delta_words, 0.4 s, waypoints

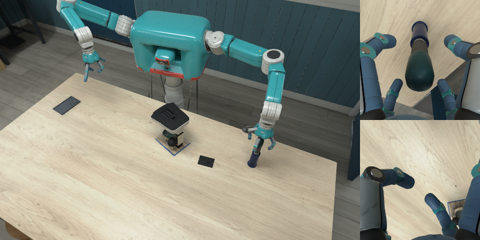R -472 779 1077, 0 100 0, 95 0 -30, 24, tips 0 -19 111, 95 0 110, 0 19 111, -96 0 109. L 359 895 671, 2 100 0, -79 1 61, 83, tips 0 49 123, 48 0 123, 0 -48 123, -48 0 123. Base. Camera 1079, -1 74 67, 100 1 0

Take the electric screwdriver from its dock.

R up 1i502500498m500500500r499500499 L down 33 near 2 tipaway 0 open 1t500500500i501500500m500499500r500500500 B501500500
